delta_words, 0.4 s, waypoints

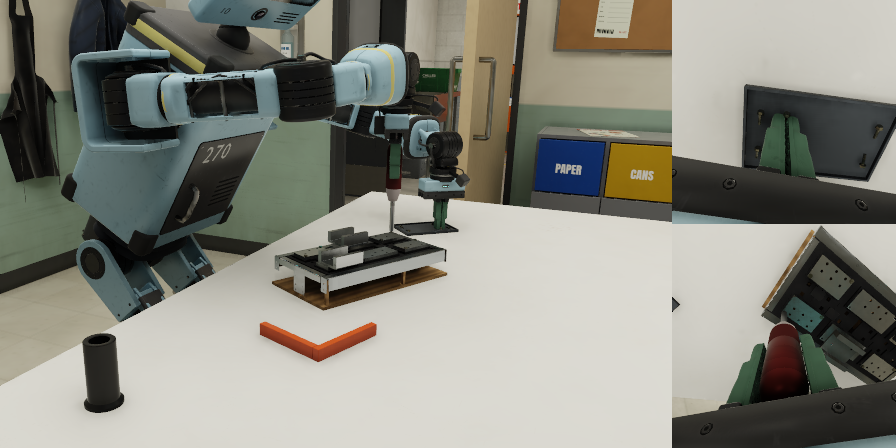R 127 220 1292, 0 100 0, -6 0 -100, 34. L 279 407 1571, 0 100 0, -97 0 -24, 2. Base. Camera 422, 0 25 97, 100 -2 0

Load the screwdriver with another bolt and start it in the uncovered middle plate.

R down 4 tipaway 0 close 33 L down 1 tipaway 0 close 2 B500501500
